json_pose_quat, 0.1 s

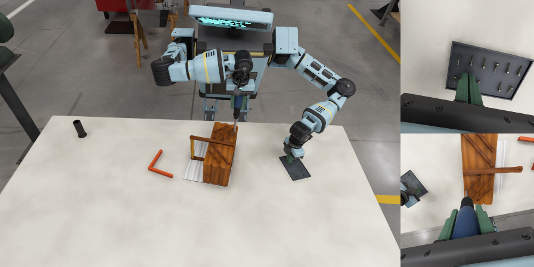R 393 17 1093, 0 0 -100, 0 -100 0, 34. L 427 305 775, 0 0 -100, 95 30 0, 2. Base. Camera 1283 -98 1823, -70 -4 -71, -5 100 0
{"right": {"position": [0.393, 0.017, 1.093], "rotation": [0.002, -1.000, -0.001, 0.000], "gripper": 0.034}, "left": {"position": [0.427, 0.305, 0.775], "rotation": [0.002, 0.593, 0.805, 0.001], "gripper": 0.002}, "base": [0.000, 0.000, 0.000]}

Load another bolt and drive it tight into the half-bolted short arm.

{"right": {"position": [0.394, 0.017, 1.094], "gripper": 0.001}, "left": {"position": [0.427, 0.305, 0.777], "gripper": 0.000}}
